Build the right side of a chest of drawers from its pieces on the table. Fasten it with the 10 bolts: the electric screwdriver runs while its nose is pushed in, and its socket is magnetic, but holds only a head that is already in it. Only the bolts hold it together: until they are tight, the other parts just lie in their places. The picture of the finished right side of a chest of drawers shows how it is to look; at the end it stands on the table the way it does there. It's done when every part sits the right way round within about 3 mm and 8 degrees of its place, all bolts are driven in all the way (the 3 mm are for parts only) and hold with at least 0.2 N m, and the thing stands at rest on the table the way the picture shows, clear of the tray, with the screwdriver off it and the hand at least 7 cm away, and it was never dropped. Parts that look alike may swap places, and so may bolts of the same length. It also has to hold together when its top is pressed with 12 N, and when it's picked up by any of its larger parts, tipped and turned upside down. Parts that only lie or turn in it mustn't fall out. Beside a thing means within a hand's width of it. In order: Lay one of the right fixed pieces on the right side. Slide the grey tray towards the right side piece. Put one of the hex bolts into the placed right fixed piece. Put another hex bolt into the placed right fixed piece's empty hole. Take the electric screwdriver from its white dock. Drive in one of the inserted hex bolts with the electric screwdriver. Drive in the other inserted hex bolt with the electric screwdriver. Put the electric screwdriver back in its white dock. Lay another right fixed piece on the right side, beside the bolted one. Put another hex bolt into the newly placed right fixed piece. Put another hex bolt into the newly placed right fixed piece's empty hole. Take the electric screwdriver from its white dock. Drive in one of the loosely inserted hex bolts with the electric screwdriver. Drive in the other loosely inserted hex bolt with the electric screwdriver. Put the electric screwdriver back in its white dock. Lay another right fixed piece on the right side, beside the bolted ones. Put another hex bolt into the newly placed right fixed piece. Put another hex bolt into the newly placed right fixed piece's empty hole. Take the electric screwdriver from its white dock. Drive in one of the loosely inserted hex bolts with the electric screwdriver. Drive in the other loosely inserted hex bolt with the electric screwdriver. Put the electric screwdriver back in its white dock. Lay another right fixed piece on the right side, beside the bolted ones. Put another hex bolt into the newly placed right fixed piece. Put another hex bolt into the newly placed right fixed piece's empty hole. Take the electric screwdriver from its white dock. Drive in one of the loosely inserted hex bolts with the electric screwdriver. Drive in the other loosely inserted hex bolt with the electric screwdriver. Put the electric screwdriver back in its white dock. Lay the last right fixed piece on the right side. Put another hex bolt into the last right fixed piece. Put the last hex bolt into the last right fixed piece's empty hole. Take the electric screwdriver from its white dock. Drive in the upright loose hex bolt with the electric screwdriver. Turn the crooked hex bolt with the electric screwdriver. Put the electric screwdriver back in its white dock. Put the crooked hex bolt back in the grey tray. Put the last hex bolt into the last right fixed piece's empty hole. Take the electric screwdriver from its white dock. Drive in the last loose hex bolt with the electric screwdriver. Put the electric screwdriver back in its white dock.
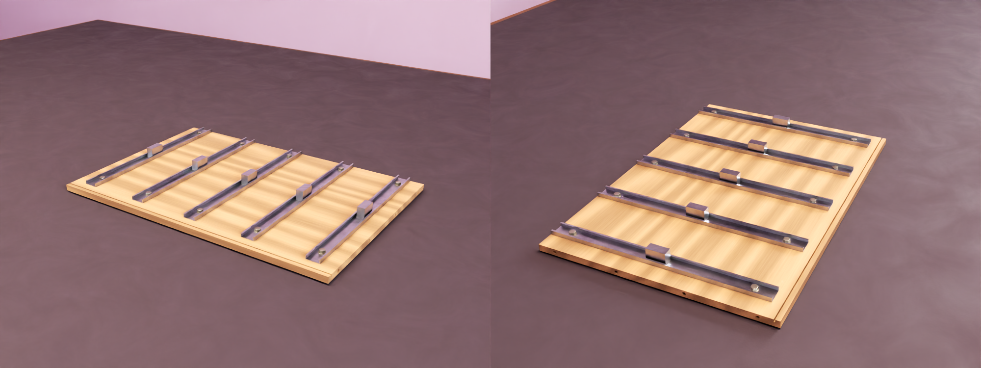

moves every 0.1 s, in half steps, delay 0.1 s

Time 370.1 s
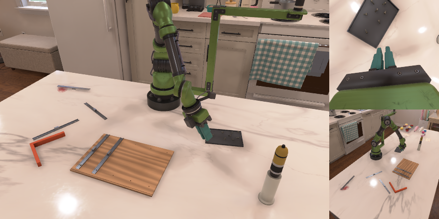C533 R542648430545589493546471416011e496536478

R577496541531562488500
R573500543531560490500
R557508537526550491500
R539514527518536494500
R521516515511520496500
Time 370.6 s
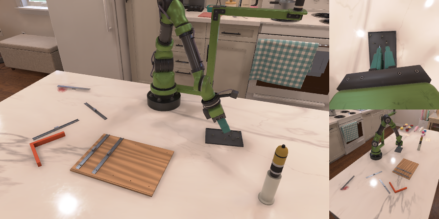C533 R562648441549587492492495400011e505535480

R509512506
R502506500
R500502500500500500500
hold
hold
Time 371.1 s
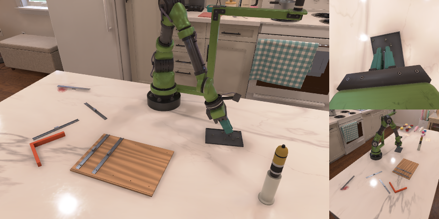C533 R565651443549587492483500401011e506536478

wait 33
R504504499500498500500
R511508498500496500500
R517512498500494500500
R519518498500494500500
R515518499
R508516500500498500500
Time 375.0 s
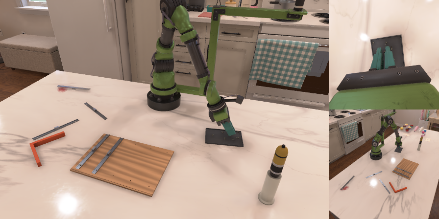C533 R568654443549587494487500401011e508538474

R504510499
hold
R500502500
R500500500498500500489
hold
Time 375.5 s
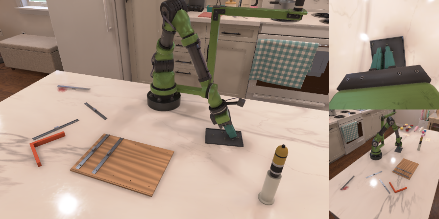C533 R569656443549587494488500401011e508540471

hold
R500500500
hold
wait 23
R500500500500498500500
R498496500502496500500
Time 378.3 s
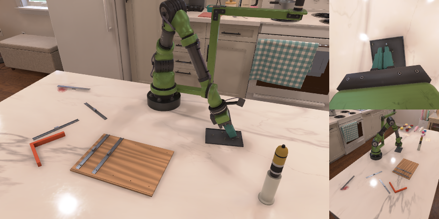C533 R569656443550587493488499401006e507540471

R496494501500484500500
R492496500500466500500
R487500501500450500500
R485500505500444500500
R483500504502444500500
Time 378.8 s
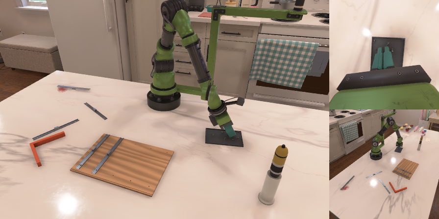C533 R568655443550587506512500401006e508541470

R483502502502448500500
R487504501500460500500
R494504501500480500500
R498504500500492500514
R500502498500498500505
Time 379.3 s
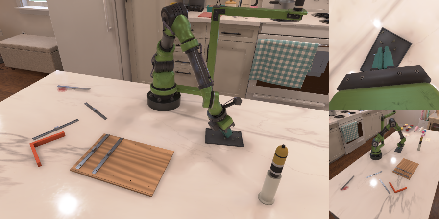C533 R564656444543587525549500413006e509544466

hold
hold
hold
hold
R500498500
R500496500
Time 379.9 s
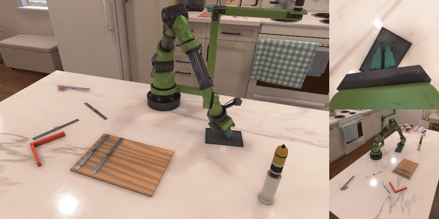C533 R564656443543587525550500413011e509545465

R498492500497502505500
R494492499492508517500
R491494496487512530500
R485496495483516541500
R483498494479520547500
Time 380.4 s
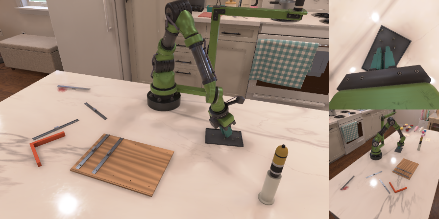C533 R563655443533592519546501411011e513541471

R481498492479520549500e557492547
R485496493482518543500
R489496495488514528500e527502518
R494500499493508515500
hold
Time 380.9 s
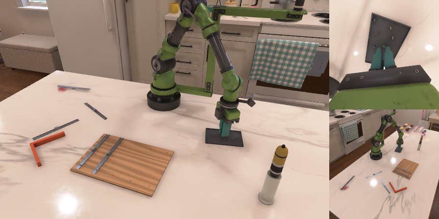C533 R559654441498600500530501405011e526539482

R500500500
hold
hold
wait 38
R508502502
R516504503500502500500e502504492
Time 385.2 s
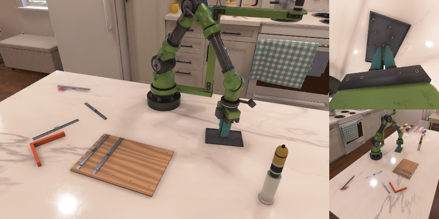C533 R558654441495600499529500404011e527539483

R525508506498504500500e505508489
R529512506498506500500e509510488
R523516507
R512516503500502500500e505510485
R504512501
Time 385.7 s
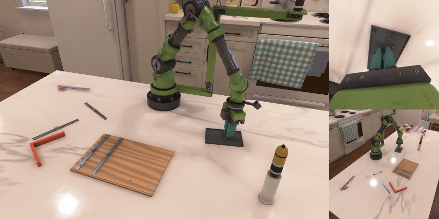C533 R564657443495600498526499403011e529541480

R500506500e496504489
R500504500
R500502500
hold
hold
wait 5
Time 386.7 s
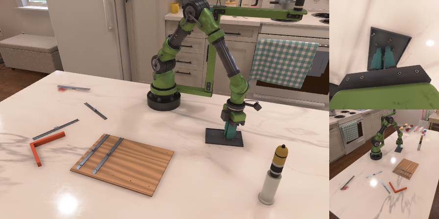C533 R565658443495600498526499403011e528542478

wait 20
R500502500500500500489
hold
hold
hold
hold
hold
hold
hold
hold
hold
hold
hold
hold
hold
hold
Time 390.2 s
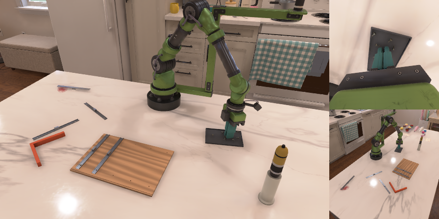C533 R565658443495600498526500403006e528542478

hold
hold
hold
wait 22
R498498500
R497492497e490498498
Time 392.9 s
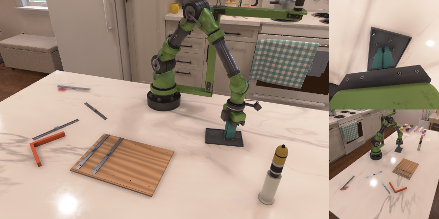C533 R565658443495600498526500403006e528542478

R488480491504504501500
R476470480508508502500e468492489
R455468463516514501500
R436472447523520499500
R425484442526522493500
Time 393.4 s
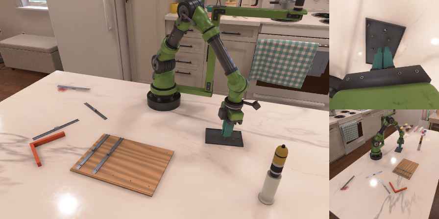C533 R559652438495600505520506402006e522541475

R419492439527522490500
R415496440526522485500
R410496443524522483500
R407496447521520478500
R407498449518520473500
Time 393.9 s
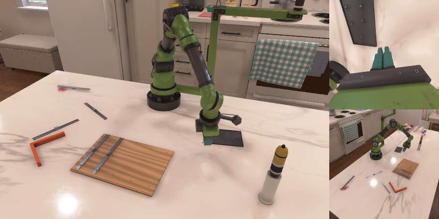C533 R537649422509595529501529404006e508547463

R406498451513520470500
R404494452509520467500
R403494456505520466500
R402498462501522466500
R401500464496522464500
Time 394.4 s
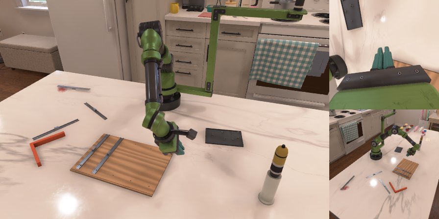C533 R511648409541584535494541409006e486556454

R399500466492520463500
R396498471487520464500
R395498475483522466500
R395498477477524466500
R394500481474524468500
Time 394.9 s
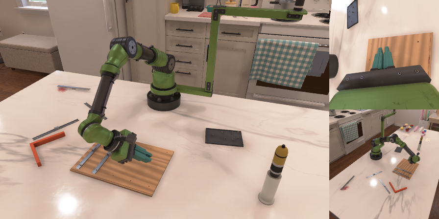C533 R483647401573567516489535407006e462569454

R390500486470524471500
R390498488467524472500
R392498490466526476500
R399498494466526478500
R423504497472520486500
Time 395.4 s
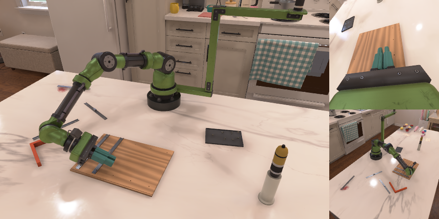C533 R453647397588544482474513404006e442585464

R451512499481512492500
R478514499491506496500
R492512498
R498508498
R500504500500500500500
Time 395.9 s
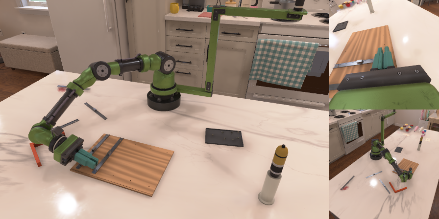C533 R441649396588533466464501407006e436596468

hold
hold
hold
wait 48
R502502500
R503506503
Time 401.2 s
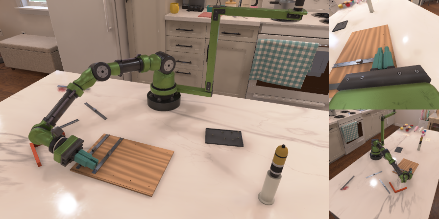C533 R441650396588533466464501407006e436596468

R502506502
R500506502
hold
hold
hold
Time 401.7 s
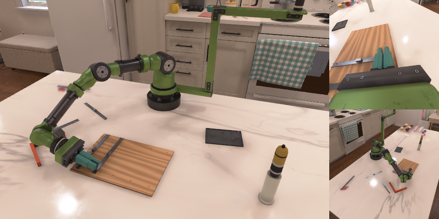C533 R441651397588533466464501407006e436596468

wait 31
R500502500
R500506500
R502508500
R502506498
R500504498
hold
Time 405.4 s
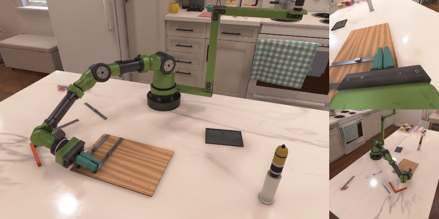C533 R442652397588533466464501407006e436597468

R498502500
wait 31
R500502500
hold
hold
hold
hold
hold
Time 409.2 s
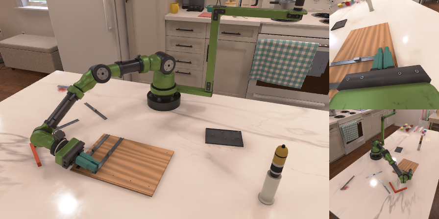C533 R441653397588532466464501407006e436598468

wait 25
R500502500500500500515
R500502500500500500504
hold
R502498498
R502492498
R500490498
R498490500500500500513
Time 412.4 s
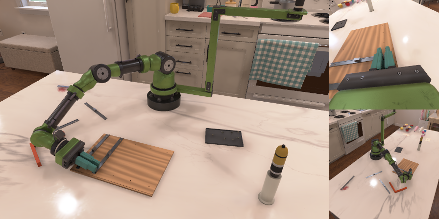C533 R442652396588532466464501407010e436597468

R500488500
R500488500
hold
hold
hold
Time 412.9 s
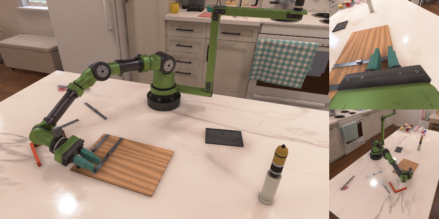C533 R442650396588532466464501407023e436596468

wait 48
R502498500
R504496501500500502500
R512492501501496504500
R536486502508488508500
R563484504515480514500
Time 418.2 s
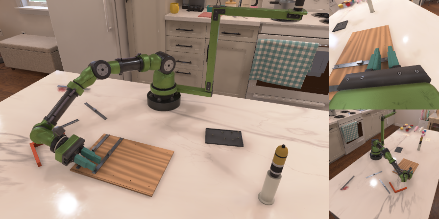C533 R443649396588534467465500406023e436593468

R585488504518472520500
R599496505519468527488
R607500509518466531500
R607502515516466530500
R606504519514466532500
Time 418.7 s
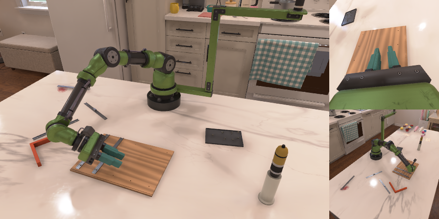C533 R463647398585552493486510402023e449577460

R604502523509468533500
R601500526507468534500e576442490
R598500530503468533500
R598504530499466533500
R596504529495466532500
